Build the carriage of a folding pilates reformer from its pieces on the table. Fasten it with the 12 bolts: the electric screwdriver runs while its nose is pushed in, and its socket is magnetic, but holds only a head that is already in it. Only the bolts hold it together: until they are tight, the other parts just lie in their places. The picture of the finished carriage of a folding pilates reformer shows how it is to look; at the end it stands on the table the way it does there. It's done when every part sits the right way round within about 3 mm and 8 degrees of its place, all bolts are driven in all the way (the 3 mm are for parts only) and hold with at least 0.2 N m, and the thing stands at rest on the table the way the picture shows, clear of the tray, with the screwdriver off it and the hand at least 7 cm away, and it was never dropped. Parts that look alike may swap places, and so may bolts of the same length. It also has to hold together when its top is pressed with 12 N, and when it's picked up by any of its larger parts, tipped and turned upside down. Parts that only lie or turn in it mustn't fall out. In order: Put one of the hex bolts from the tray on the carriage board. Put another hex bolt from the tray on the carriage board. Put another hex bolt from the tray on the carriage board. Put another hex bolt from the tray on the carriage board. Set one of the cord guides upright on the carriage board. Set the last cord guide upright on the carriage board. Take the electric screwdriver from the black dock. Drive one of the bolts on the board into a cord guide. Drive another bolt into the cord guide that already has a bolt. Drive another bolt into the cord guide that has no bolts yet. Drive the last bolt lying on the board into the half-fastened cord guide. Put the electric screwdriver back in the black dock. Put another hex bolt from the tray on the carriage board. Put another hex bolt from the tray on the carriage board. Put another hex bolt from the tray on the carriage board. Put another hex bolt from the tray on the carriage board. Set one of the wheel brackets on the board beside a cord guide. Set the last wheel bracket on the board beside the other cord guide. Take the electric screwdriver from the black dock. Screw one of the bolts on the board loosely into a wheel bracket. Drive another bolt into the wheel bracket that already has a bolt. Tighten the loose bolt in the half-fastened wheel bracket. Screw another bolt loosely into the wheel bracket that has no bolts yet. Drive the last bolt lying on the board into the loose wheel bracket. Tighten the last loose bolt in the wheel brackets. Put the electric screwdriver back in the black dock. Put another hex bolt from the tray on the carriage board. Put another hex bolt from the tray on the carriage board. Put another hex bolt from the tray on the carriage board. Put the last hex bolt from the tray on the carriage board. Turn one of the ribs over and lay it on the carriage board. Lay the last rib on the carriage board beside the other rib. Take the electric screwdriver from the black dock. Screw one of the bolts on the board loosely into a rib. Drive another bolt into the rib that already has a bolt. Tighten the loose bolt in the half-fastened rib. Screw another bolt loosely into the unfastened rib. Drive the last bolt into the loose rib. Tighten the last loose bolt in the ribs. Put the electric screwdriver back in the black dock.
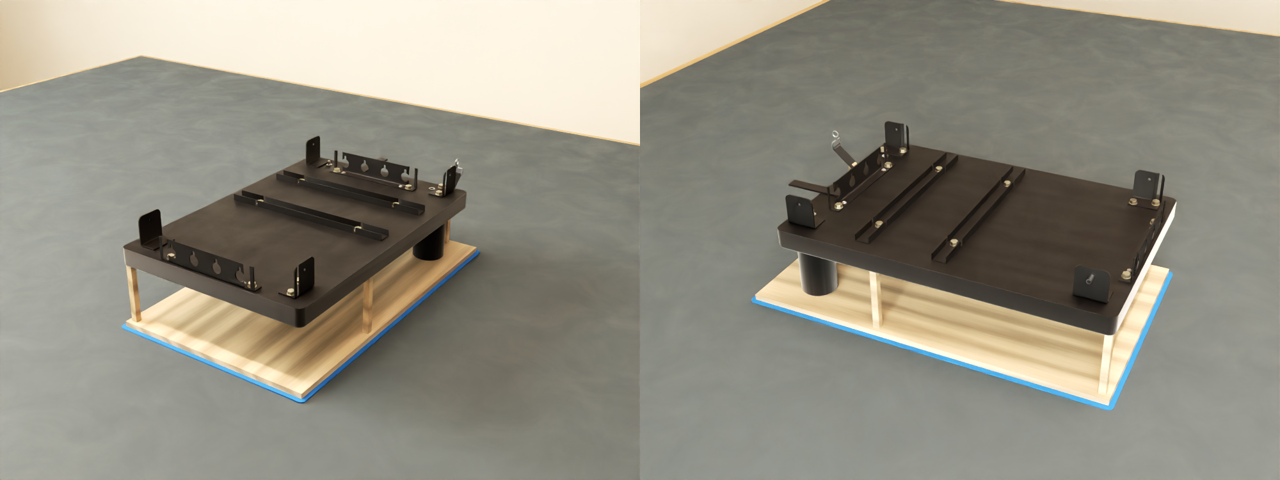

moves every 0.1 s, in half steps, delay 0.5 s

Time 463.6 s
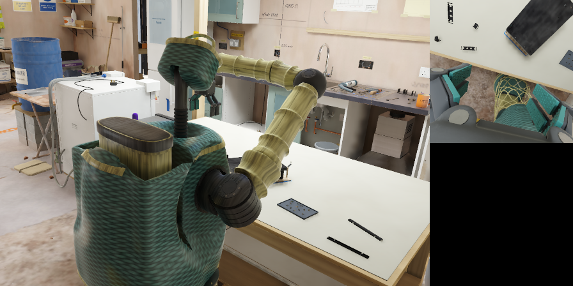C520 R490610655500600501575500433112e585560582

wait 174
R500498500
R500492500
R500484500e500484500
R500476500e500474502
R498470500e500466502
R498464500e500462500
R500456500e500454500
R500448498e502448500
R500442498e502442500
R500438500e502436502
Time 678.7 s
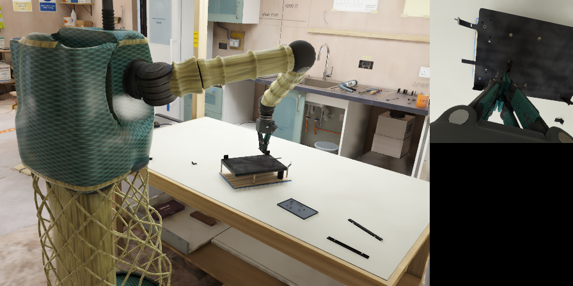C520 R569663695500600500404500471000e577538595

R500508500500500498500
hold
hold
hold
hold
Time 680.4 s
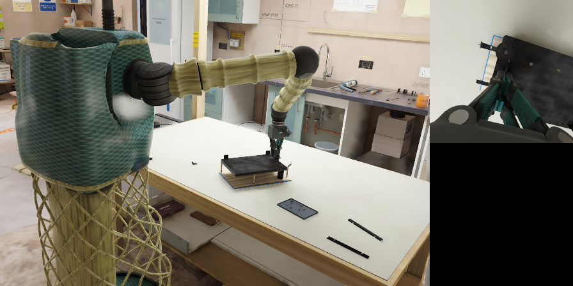C520 R580668691501600500407501463000e578542593

R496510500
R498508500
R498504502
hold
R498500500
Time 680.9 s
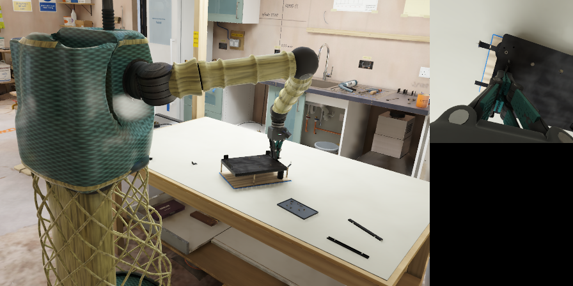C520 R579671691501600500407501463000e578543594

hold
hold
hold
hold
hold
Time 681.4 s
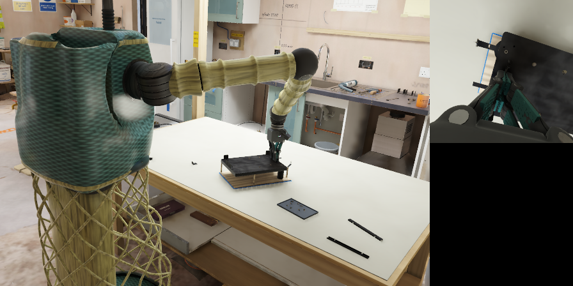C520 R579673691501600500407501463000e578544594

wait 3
R500500502
R500504502500500502500
R498508500
R498508500
R498506500
hold
hold
R500508500500500500500
hold
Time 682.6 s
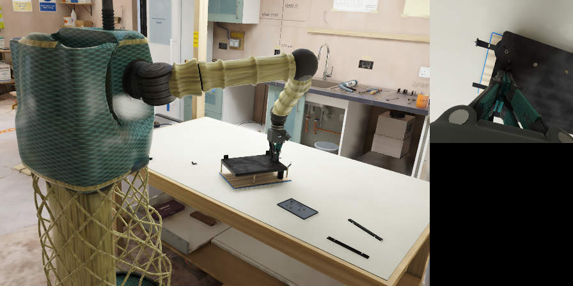C520 R579673692500600500407500463000e578544595

R500506500
R500506498
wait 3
R498506498498500500500
hold
hold
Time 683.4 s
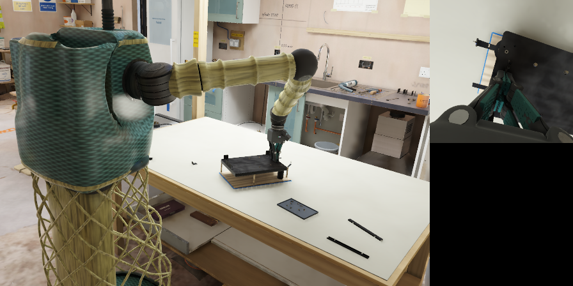C520 R579673692500600500407500463000e578544595

hold
Re498494510
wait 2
R498506500498500500514
R500504500498500500503
R500500500
R500494500
R498490500
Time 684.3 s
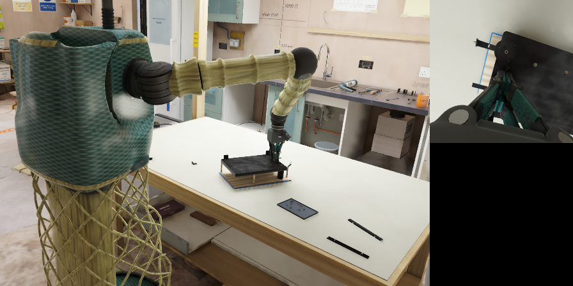C520 R579673692500600500407500463000e578543596

R496484498
R496484498500496498500
R498488500500488500500
R498494500500484500500
R498498500500482500500
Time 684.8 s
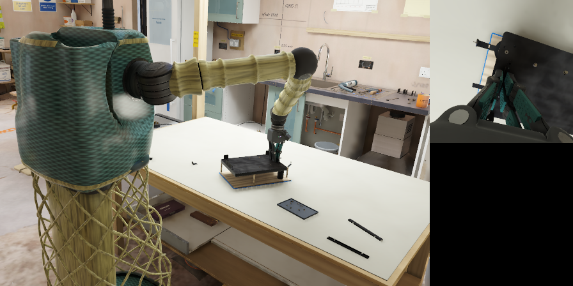C520 R579673692500600499407499463008e578543596

R498500500500484500500
R498500500
R498498500500500500500
R498498500500502500500
R500498500500504500500
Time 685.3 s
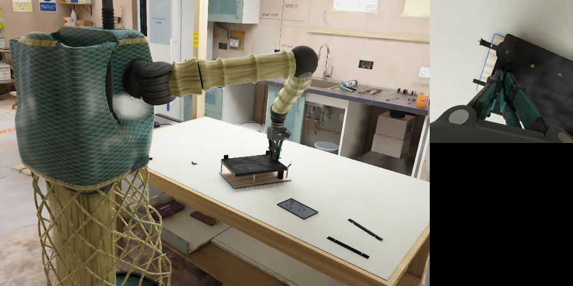C520 R579670691500600499412500453008e578542594

R500500500500506500500
hold
R498500500500504500500
R498498500500504500500
R498498500500504500500
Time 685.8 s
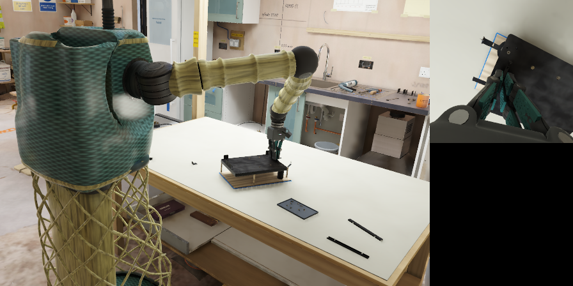C520 R579670691500600499412500452008e578542594

R498500500500506500500
hold
R500498502500504500500
R500498502500506500500
hold
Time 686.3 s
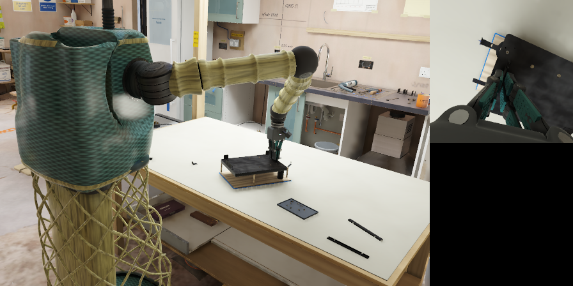C520 R579670691500600499411500455008e578542594

R498500500500504498500
R498500500500506498500
R498498500500504500500
R500500500500502500500
R502502500500502500500
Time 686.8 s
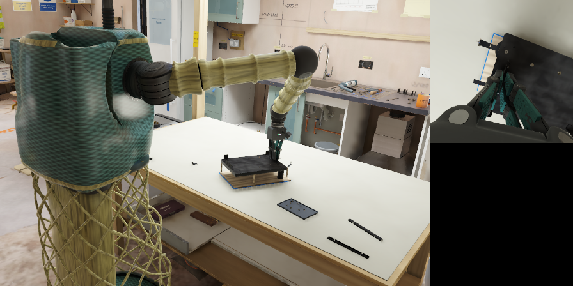C520 R579670691500600499409500459008e578542594

R502504502500502500510
R500504502
hold
hold
hold
